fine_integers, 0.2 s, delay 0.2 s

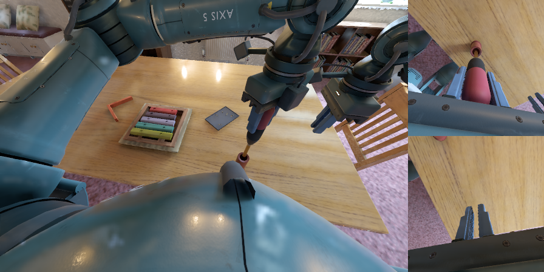R 406 -257 203, -1 -1 -100, 100 -1 -1, 10. L 337 -76 256, 0 -1 -100, 64 -77 0, 35. Base. Camera 102 13 492, 60 11 -80, 18 -98 0
40607,-25712,20337,-22313,-22109,163,953,33715,-7575,25615,29466,10712,-55,3547,0,0,0

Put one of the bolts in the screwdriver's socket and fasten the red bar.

45993,-18530,15780,-22330,-22108,33,976,36792,-2475,27282,28940,7947,-570,0,-11,-13,0
